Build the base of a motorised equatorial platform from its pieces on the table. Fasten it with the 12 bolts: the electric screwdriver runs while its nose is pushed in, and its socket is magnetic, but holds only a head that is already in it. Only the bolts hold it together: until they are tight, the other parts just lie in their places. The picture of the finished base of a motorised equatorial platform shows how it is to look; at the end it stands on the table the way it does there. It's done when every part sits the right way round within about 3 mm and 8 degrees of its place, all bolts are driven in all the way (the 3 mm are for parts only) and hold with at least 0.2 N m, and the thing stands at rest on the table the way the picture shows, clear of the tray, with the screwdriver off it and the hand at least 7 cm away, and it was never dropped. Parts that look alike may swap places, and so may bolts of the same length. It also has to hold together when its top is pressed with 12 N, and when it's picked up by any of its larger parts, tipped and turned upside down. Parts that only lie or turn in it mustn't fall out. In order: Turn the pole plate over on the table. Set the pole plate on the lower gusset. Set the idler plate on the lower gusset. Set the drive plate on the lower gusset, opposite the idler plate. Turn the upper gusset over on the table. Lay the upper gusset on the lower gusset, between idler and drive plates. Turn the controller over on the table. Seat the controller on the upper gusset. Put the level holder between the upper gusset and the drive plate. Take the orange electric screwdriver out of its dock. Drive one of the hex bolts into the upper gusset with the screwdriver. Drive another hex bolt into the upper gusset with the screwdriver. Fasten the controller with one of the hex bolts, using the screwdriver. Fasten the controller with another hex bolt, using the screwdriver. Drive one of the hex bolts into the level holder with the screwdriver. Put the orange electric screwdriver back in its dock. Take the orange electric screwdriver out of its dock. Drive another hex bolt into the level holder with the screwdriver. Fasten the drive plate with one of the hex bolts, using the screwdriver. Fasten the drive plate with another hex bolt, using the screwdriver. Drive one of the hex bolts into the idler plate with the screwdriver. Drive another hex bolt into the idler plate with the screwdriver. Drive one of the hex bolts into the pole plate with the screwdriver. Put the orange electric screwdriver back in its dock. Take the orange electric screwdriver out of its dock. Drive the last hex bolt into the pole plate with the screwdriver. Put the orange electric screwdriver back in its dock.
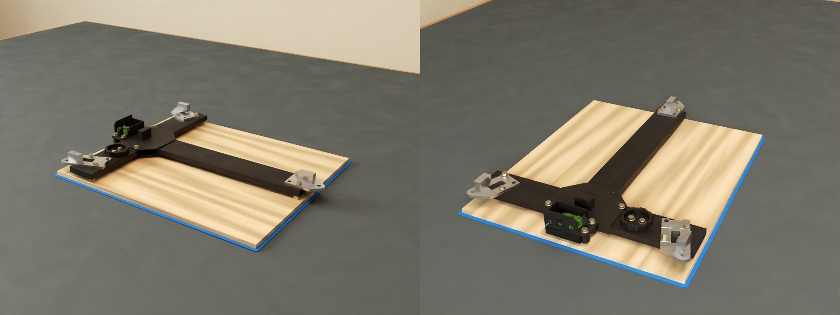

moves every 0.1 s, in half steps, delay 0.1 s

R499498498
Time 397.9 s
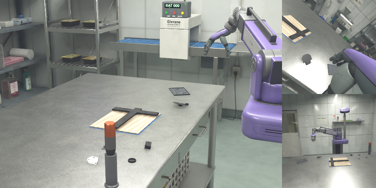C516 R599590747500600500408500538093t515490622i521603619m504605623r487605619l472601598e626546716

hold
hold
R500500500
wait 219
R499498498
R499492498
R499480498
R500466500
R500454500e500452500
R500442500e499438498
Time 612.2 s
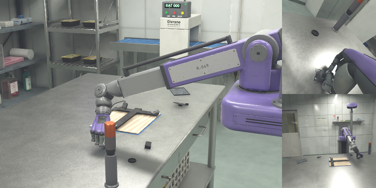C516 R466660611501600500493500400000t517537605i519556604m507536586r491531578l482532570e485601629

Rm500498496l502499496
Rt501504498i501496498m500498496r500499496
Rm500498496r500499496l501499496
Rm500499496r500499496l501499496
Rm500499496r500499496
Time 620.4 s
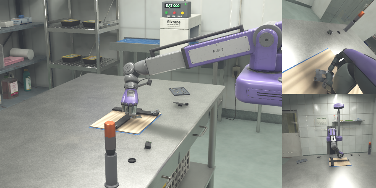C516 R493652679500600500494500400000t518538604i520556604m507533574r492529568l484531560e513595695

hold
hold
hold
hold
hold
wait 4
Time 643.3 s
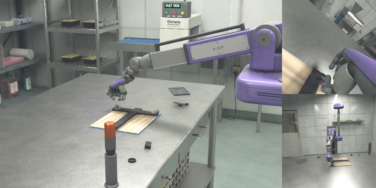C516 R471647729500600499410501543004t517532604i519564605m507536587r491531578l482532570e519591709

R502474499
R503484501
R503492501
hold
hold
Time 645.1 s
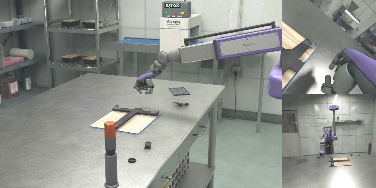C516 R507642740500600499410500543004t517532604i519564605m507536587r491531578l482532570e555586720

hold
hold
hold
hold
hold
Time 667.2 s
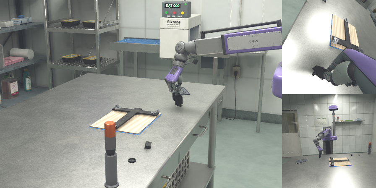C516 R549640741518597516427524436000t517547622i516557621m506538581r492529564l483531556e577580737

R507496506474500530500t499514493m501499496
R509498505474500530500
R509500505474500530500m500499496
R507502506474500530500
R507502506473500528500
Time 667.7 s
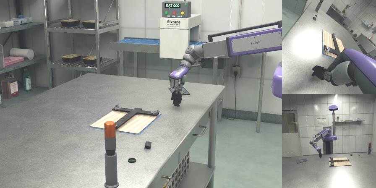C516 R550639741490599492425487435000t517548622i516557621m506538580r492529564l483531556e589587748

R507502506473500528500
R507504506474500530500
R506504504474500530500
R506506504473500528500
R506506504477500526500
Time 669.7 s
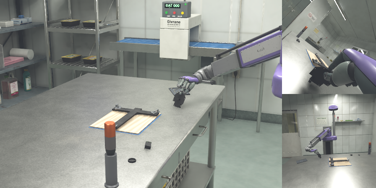C516 R555644746450574456444433451000t517545622i516559622m506538580r492529565l483531557e605615765

R510510506t499493499i499506501m500499501r500500502l500500502
R511514508t499486499i499508501r499501506l500500506
R510514506t499487500i499507501m500499506l499501510
R510516506i500503500m500499506l499500506
R511524508i500499500m500499504r500501503
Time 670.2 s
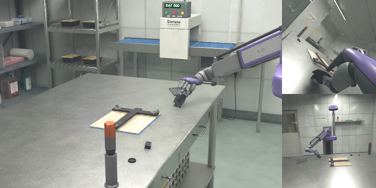C516 R557646748449574456444433451004t516534621i515567623m506537582r492529570l483531562e606617766

R514532511r500501503l500501502
R518528516i500498500m500500501r500501503l501501502
R523516520t499500500m500500501r500501503l500501502
R523496520r500501503l500501502
R521476517l500501502
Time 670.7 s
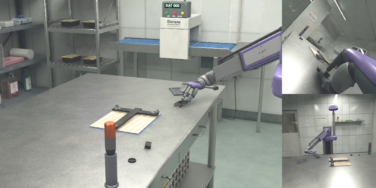C516 R561653751449574456444433452006t515530622i515566623m506537586r492531575l482532566e610623770

R514466511r500500502l500500504
R506464504
R503474501l500500501
Rl500500501
hold
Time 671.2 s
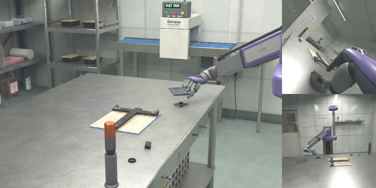C516 R564646754450574456444433451006t515530622i515566623m506536586r492531578l482532570e613617772

hold
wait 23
Rt500498501i499504500
Rt500487503i499515501
Rt500473502i500528498
Rt501469500i500531496
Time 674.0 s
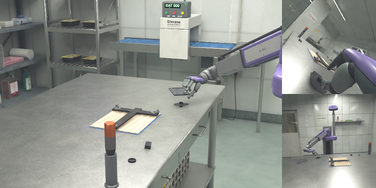C516 R564646754450574456444433451019t514522624i515575623m506537587r492531578l482532571e613617772

Rt501473497i501523495
hold
hold
hold
hold
hold
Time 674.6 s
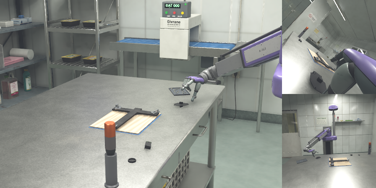C516 R564646754450574456444433451065t515490622i515603618m506537587r492531578l482532571e613617772

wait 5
R500496500t500503500i500498500
R498484501t500507500i500495501
R495474503501500497500t500510500i500493502
R494478505506500493500t500511500i500491502
R492486506512500488500t499510497i499491502
R489494505517500481500t499511489i499490494
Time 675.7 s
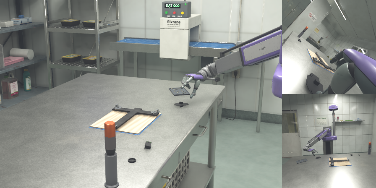C516 R563642755451576457442435450051t516501622i516596620m506537587r492531578l482532571e611612772

R487496506521500474500t500510487i500490489
R486498509523500474500t501509489i501490485
R486498509525500473500t501509493i502490489
R486500507525500473500t501509495i502490494
R486502507523500474500t501510497i501490498
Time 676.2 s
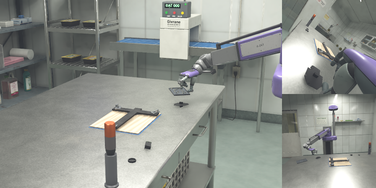C516 R561643758470592473431460440026t516517607i516579607m506537587r492531578l482532571e604600770

R486506507523500474500t501511498i501490499
R487506506524500475500t501507500i500498500
R490504507523500478500t501504498i501495498m500499499r500500498l501500499
R492504506519500480500t501510495i502487494m500498496r500499496l501499497
R492510506514500487500t502518491i504479488m500498496r500499496l502499496
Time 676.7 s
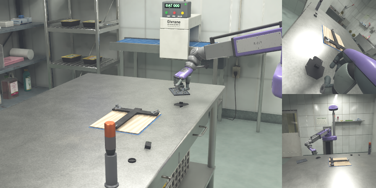C516 R558645760493600494425491435008t518530604i517569605m506536586r492531578l482532570e593591764

R494516505506500495500t502519490i504481488m500498496r500499496l502499496
Rt499493503i498508506m500501503r500501503l500501502
R500502500i498511508m500502505r499501503l499502504
R502500499500500500500i498511507m500501503
Rt500496503i499504502m500501502
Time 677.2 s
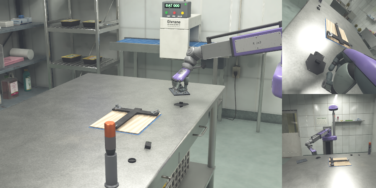C516 R557647762500600500425500434000t518536601i519560603m506535585r492531577l482532569e589591763

R500498500
hold
hold
R502498499
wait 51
R501500497
R499504489497498499500
R498510481495494498500
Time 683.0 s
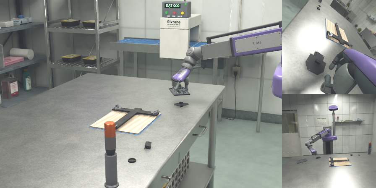C516 R557647762500600500425500434003t518532604i518564605m506536587r491532578l481533570e589591763

R497518466493488499500
R496524453490484498500
R495530452488482499500
R495532462488484499500
R497528479493490499500
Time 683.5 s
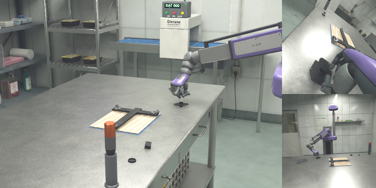C516 R555653752502600492432496426003t518532604i518564605m506536587r491532578l481533570e585597760

R500524491
R501516497498498501500
R500510500
R500506500500500500500
hold
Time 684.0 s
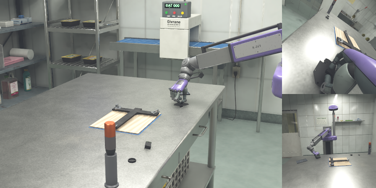C516 R555659749503599489436493423003t518532604i518564605m506536587r491532578l481533570e583603760

hold
hold
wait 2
Rt500504500i500497500
Rt499505500i500496500
Rt500505500i501496500
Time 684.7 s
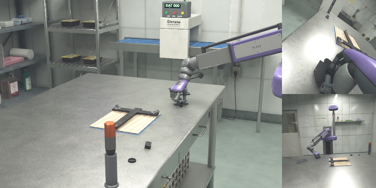C516 R555659749503599489436493423002t518533604i518563604m506536587r491532578l481533570e583604760

Ri501496499
Ri500495499
Rt500501500i500498500
Rt500500499
Rt500501498i500498498m500500498r500499498l501500500
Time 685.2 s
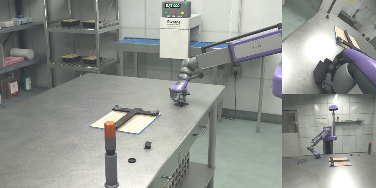C516 R555659749503599489436493423000t518537604i519558604m506536587r491532578l481533570e583604760

Ri500497498m500498496r501499496l501499497
Rt500503499i501496498m500498496l502499496
Rt500503499m500498496r500499496l502499496
Rm500498496r500499496l501499496
R500498500m500498496r500499496l501499496
Rm500499496r500499496
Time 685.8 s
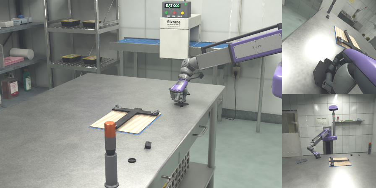C516 R555660749503599489436493423000t518538604i519557603m506534581r492530573l483531565e583604760

Ri500496498m500499496r500499496l501500498
Rr500499496
Rm500500497l500501499
Rr500500497
Rm500501498
hold
Rr500501498
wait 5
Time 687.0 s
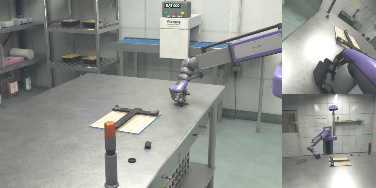C516 R555659749503599489436493423000t518538604i519556603m507533574r492530567l483531560e583604760

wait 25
Rt501503499
hold
hold
hold
hold
hold
hold
hold
hold
hold
hold
hold
hold
hold
hold
hold
hold
hold
hold
hold
R502496499
R502484499
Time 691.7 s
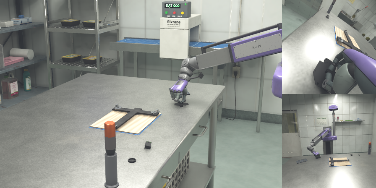C516 R555659749503599489436493423000t518538604i519556603m507533574r492530567l483531560e583604760

R500474500500502500500
R497472499500508500500
R493476494500518500500
R487478491502528499500
R481480487501534497500
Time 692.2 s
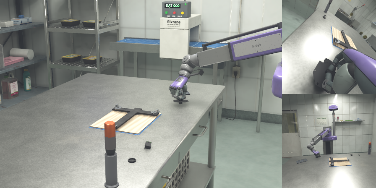C516 R554654749502599489431493428000t518537604i519556603m507533574r492530567l483531560e584599758

R478482486501536497500
R475484485500538500500
R473488486500538500500
R471492485502538499500
R473494484502538499500
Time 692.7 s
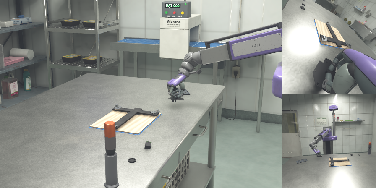C516 R547650745501599489411496455000t518537604i519556603m507533574r492530567l483531560e586595749

R473494484502538499500t500503498
R472496482502540499500
R472496482502540499500
R474494483502538499500
R474494483502538499500
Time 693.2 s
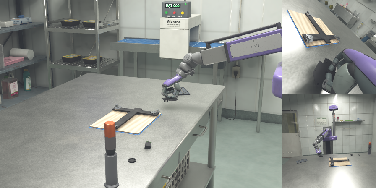C516 R539650741499599490401498489000t518538604i519556603m507533574r492530567l483531560e584593736

R474494483502538499500
R472494482502538499500
R473494484502538499500
R473494484502538499500
R474496483502538499500
